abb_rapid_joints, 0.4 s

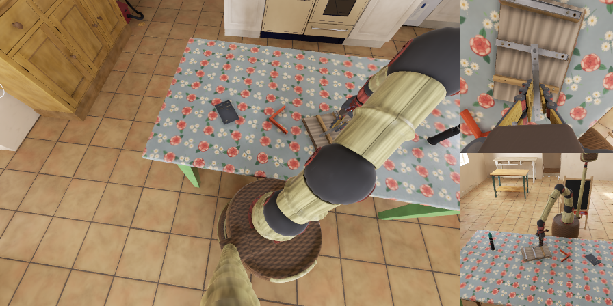R joints 59 17 33 88 0 42 22, 322 -496 854, 0 -1 -100, -99 -15 0, 14. Torso joints 155. Base. Camera 31 167 1623, 38 -13 -91, -31 -95 0
MoveAbsJ [59.4,16.8,33.0,87.9,0.2,42.2,21.8], vmax, fine, tool0;
g_MoveTo 14.1;
Set_torso [154.5];
Set_base [0.0,0.0,0.0];

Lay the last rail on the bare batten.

MoveAbsJ [58.0,17.2,32.7,87.4,-0.1,42.9,69.2], vmax, fine, tool0;
g_MoveTo 0.3;
Set_base [0.1,0.2,0.0];
